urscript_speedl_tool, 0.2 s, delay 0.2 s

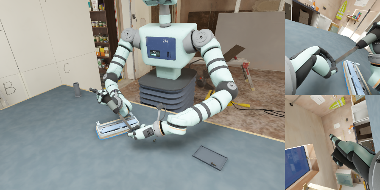R -170 281 650, 18 -92 -35, -81 7 -59, 0, tips 61 77 65, 17 31 73, 4 23 62. L -68 460 600, -61 36 71, 72 -13 69, 0, tips 15 -34 90, 16 -45 91, 5 -37 53. Base. Camera 549, -2 44 90, 100 4 0

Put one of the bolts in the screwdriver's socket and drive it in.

speedl(in_tool([0.000, 0.000, 0.000, 0.00, 0.00, 0.00]), a=5) # right
rq_move(255) # right
set_thumb([0.000, 0.000, 0.000]) # right
set_index([0.000, 0.000, 0.000]) # right
set_middle([0.000, 0.000, 0.000]) # right
speedl(in_tool([0.000, 0.000, 0.000, 0.02, 0.00, 0.02]), a=5) # left
rq_move(255) # left
set_thumb([0.000, 0.000, 0.000]) # left
set_index([0.000, 0.000, 0.000]) # left
set_middle([0.000, 0.000, 0.000]) # left
set_base([0.000, 0.000, 0.00])
